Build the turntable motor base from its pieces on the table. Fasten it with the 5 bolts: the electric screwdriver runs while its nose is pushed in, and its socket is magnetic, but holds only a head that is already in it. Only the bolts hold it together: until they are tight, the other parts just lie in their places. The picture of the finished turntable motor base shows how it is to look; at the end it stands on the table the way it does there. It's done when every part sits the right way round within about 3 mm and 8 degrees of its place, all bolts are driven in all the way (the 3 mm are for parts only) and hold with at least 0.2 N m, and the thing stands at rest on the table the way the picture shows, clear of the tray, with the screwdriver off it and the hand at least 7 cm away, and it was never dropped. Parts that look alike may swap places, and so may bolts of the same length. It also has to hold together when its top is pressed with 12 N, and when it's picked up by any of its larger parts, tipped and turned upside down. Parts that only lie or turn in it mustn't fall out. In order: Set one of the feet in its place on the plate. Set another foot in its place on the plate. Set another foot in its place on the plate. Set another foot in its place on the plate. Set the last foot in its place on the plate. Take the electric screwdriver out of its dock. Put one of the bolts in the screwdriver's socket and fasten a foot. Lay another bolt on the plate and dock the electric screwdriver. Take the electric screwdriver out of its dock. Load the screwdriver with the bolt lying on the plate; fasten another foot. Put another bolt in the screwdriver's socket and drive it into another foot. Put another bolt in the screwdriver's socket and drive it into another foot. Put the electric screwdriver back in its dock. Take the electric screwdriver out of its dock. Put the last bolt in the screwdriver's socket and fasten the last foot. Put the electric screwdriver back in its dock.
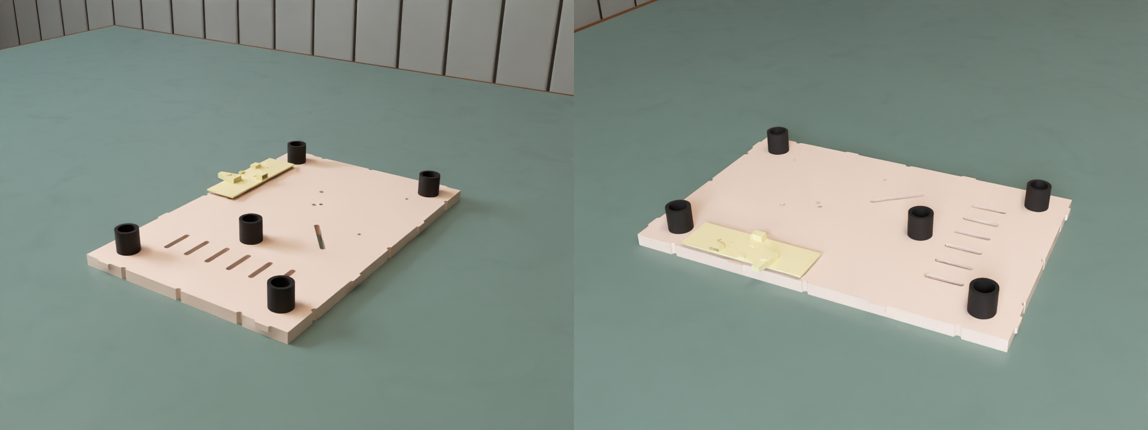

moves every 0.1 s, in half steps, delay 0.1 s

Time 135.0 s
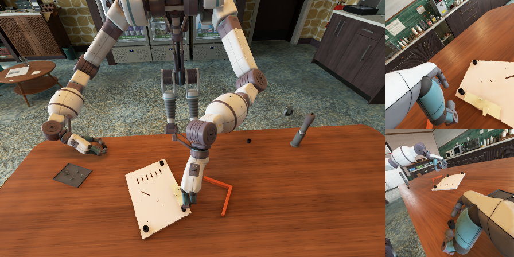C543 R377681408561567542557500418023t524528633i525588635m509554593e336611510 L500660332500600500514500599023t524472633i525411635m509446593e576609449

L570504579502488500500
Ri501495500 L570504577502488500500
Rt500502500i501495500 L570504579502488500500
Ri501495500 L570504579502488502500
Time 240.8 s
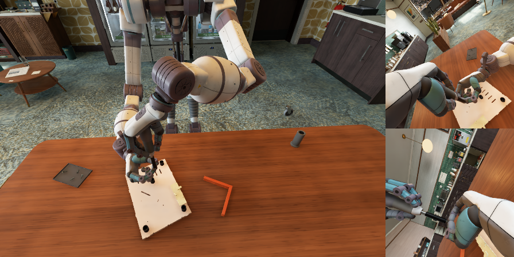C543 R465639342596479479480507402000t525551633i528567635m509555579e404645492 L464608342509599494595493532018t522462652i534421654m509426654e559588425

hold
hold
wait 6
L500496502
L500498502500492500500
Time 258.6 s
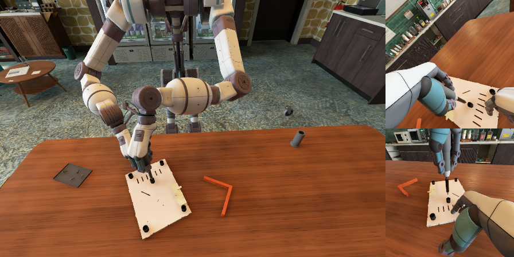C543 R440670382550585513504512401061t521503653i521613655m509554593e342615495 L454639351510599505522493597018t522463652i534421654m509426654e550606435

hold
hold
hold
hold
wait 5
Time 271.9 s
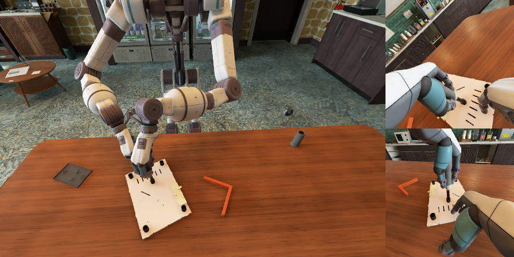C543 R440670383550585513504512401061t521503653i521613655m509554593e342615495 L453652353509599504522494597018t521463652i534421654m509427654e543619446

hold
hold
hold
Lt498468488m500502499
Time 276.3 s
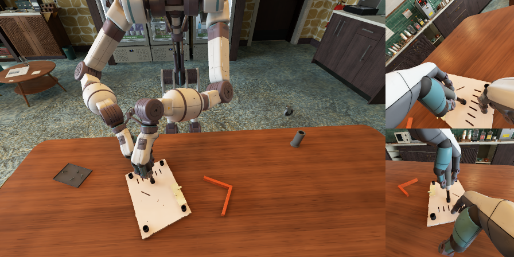C543 R440670383550585512504512401061t521503653i521613655m509554593e342615495 L453652353509600504522494597017t520462652i534422654m509427653e535625453

hold
hold
hold
hold
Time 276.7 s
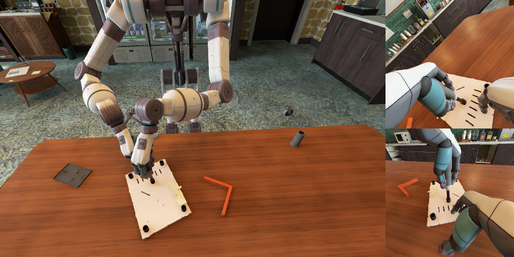C543 R440670383550585512504512401061t521503653i521613655m509554593e342615495 L453652353509600504522494597017t520462652i534422654m509427653e535625453

hold
R500504498 L502518500
R500508498 L502514500
R500514498 L502508500
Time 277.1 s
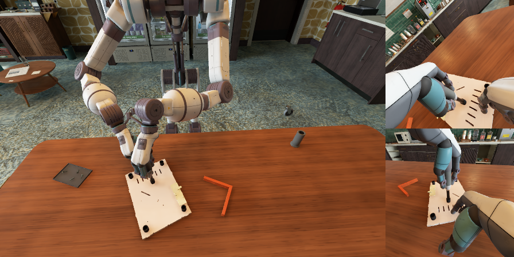C543 R440670383550585512504512401061t521503653i521613655m509554593e342615495 L453652353509600504522494597017t520462652i534421654m509427653e535625453

R500516498 L502502500
R500516498 L502500500
R500514500 L500500500
R500512502
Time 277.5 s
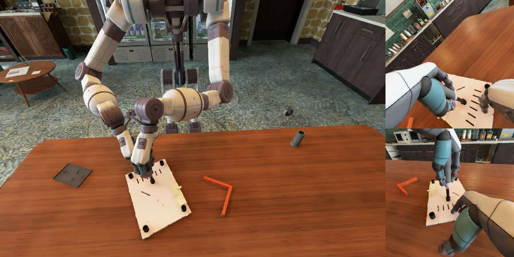C543 R440673382551585512504512401061t521503653i521613655m509554593e343616495 L453651353509599504522494597018t521462652i534421654m509427653e535625453

R500510500
R500510500 L502502500
L502494500
L502482500
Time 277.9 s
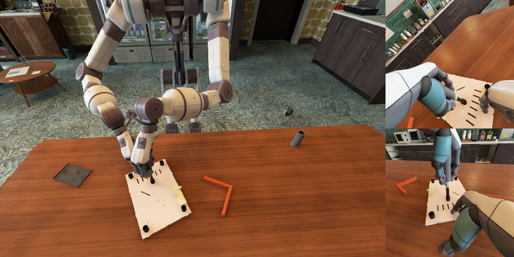C543 R440673382551585512504512401060t521503653i521612655m509554593e343616495 L453651353509599504522494597018t521462652i534421654m509427653e535625453

L500464498
L499446496500502500500t504468488i497520494m499511496
Ri500502499 L503434493500512500500i497521493m500506498
R500504502 L508430489500522500500t504471489i496522493m500507498
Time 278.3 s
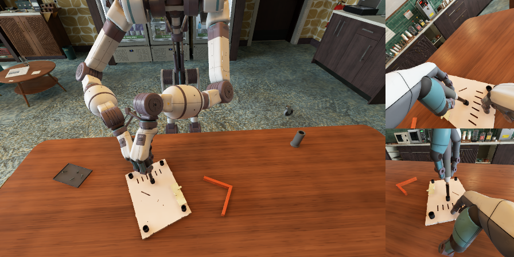C543 R440673382551585511504511401060t521503653i522612655m509554593e343616495 L453645353509599504522494597008t521457651i534421654m508436649e534624451

R500488502i499503500 L516434484500532500500t506471488i495524492m500506497
R500464502t500504500i499496500 L518446483502538500500t506470488i495524492m499507497
R496436501502502502500t500507500i500491500 L519450481502540500500i496525491
R484426498503508504500t500509500i500488496 L519452481502540500500
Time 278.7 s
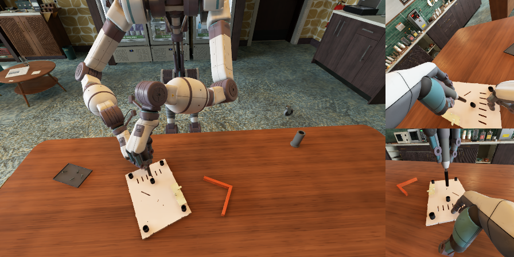C543 R440669382551585512504512401058t522505653i521611654m509554593e342614495 L456631349511599502544494589006t519457651i534422655m508438649e541616443

R461444496505520507500t500510494i501489490 L519452481500538500500m500505498
R443472496506530511500t501511486i502490485 L519454481500538500500
R433490496508534513500t502510484i503491485 L517454481502540502500t508470488
R430496494508536513500t502506487i503491491 L519452481502540502500
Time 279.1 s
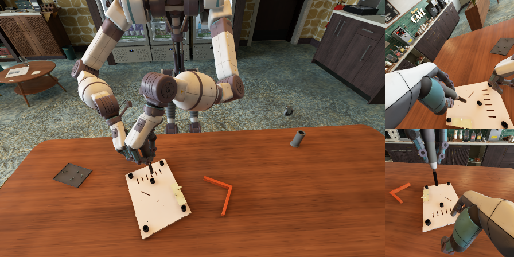C543 R431659381547588507488515402035t522519644i523595641m509554593e339612497 L459621346512599498567494574005t518456651i536423655m507439649e546609437

R432502494508536513500t501506492i502491496 L521452481500540500500t509469487
R432504494506536515500t500508496i501490499 L519454481500538500500
R430504494506534515500t500510498i501489500 L517452479502538500500i494524491
R431504496508536515500t500508500i500495500e498498500 L516454482502536502500
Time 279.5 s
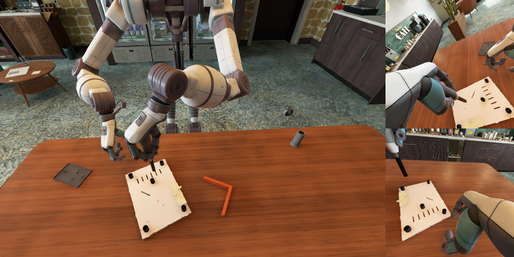C543 R417659380541591501462517409021t524528633i526583635m509554593e338612499 L463612342511599495584493553005t519456651i536422655m507440649e549601431

R431506496508536515500t500506500i500495500 L514462484502532500500i494525491
R430504494506536515500t500506500i500497500 L512470488500524500500m500503498
R432504494508536515500t500498500i500499500 L509478493500516500500
R434502493508536515500t501499499i501496499m500500499 L506488497502510500500i496526490
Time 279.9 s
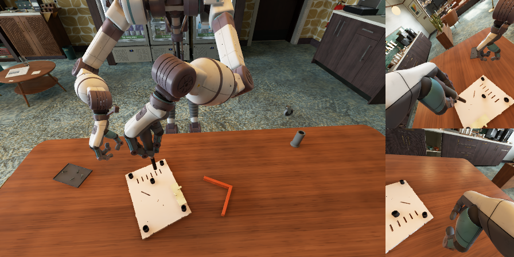C543 R403659379532595496440517422009t524536633i526577635m509554593e338612499 L466605338510599493594493535005t519456652i534421656m507440649e549595427

R434502491509536517500t501503498i501493497m500499496 L502494498
R432502492507534517500t501508497i502491496 L502496498
R432502490508536515500m500500496e507502477
R432502490508536515500t500505498i500497499m500500496 Lt508470487
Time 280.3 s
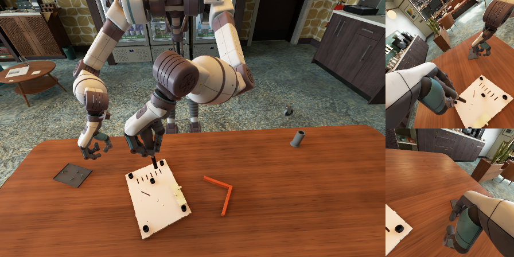C543 R390660377523597495423515438004t525538632i527571633m509554590e340613497 L466604338510599494595493531005t519456652i534422655m507440649e549594426

R432502490508536515500t499499503i498508504m500501504
R434504491508536515500t499498503i498508504m500501504 Li495527490
R432504492508536515500
R434504491508534515500m500500502
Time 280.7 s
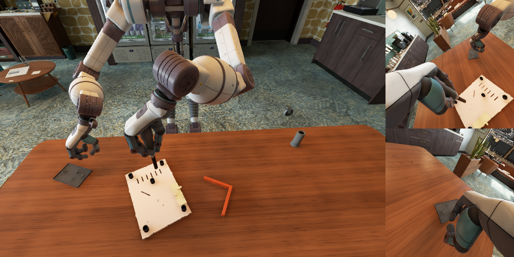C543 R376660376513599496409510460003t524541633i527574635m509554591e342614492 L466603338510599494595493532005t519456652i534422655m507440649e549594426

R434504491506534515500
R442514492506532513500e514500472 Li496527489
R459534494506522511500 Lm500502499
R477546497
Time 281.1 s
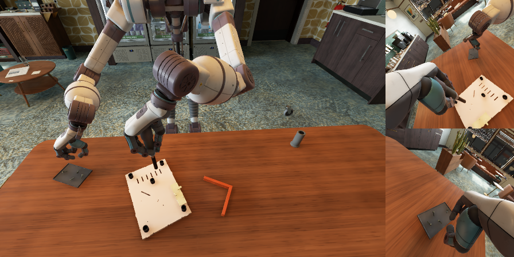C543 R363661374504600498402503483005t524540633i526576635m509554593e345615487 L466604338510599494595493532005t520456652i533421656m507440649e549594426

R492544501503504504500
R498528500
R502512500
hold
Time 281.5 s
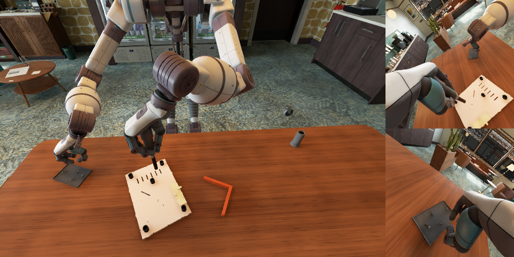C543 R360669374501600500401501488005t524540633i526576635m509554593e347616486 L466604338510599494595493532005t520457652i533421656m507441649e549594426

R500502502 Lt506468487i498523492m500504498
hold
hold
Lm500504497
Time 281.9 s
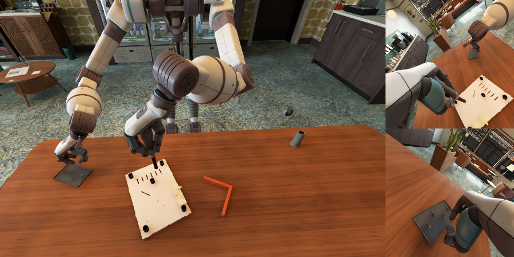C543 R360669374501600500401501488005t524540633i526576635m509554593e347617486 L466604338510599494595493532005t519456652i535422656m507440649e549594426

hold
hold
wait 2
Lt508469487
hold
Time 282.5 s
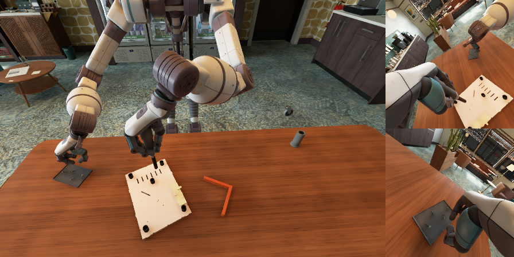C543 R360669374501600500401501488005t524540633i526576635m509554593e347617486 L466604338510599494595493532004t519456652i536422656m508440649e549594426

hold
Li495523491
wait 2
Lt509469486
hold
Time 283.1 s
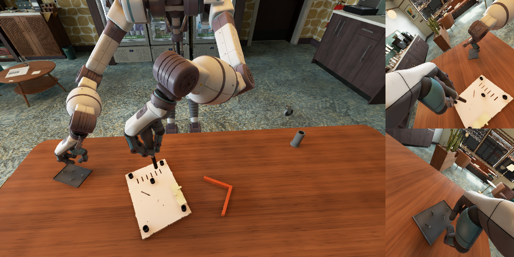C543 R360669374501600500401501488005t524540633i526576635m509554593e347617486 L466604338510599494595493532004t519456652i536422655m508440649e549594426

hold
R498502498 Li495524491
R493510495500506500500
R489522492498512500500
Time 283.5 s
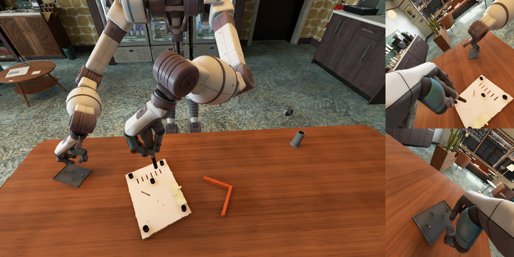C543 R359670374501600500401501489005t524540633i526576635m509554593e348617486 L466604338510599494595493532004t519456652i536421655m508440649e549594426

R484532488498518500500
R482538484498520500500
R484536488500516500500 Lt509469487
R489534494500510500500
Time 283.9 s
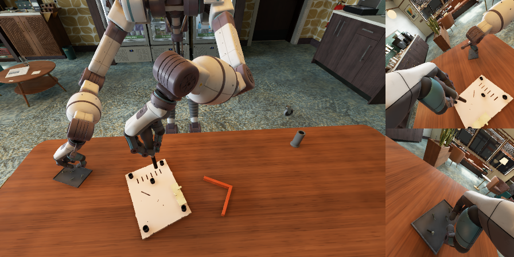C543 R356676371501600499400501501005t524540633i526576635m509554593e352619484 L466604338510599494595493532004t519456652i536421655m508440649e549594426

R496528499
R498520500e502502498 Li494525491
R500512502
R500510502500500500500 Lt510469486
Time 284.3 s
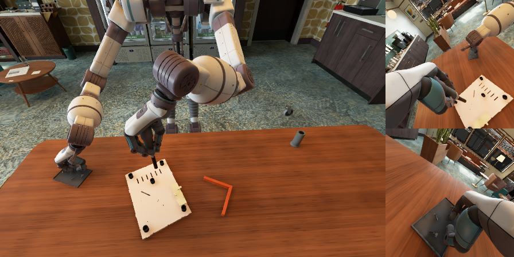C543 R355681371501600499400501504004t524540633i527575634m509554593e354620482 L466603338510599494595493532004t520456652i534421656m508441649e549594426

R502508500i499502502
Ri499503502 Lm500503498
Ri499503503
hold
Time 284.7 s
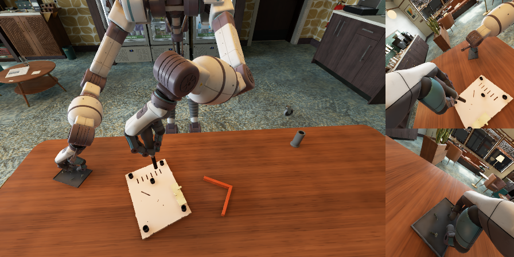C543 R355681371500600499400500504004t524540633i527575634m509554593e354620482 L466604338510599494595493532005t521456652i534420656m508441649e549594426

Ri499504503
Ri499504503
hold
Lt508469486m500502499
R502504500i499504504
Ri499505504
R500504500t500502500i499501502
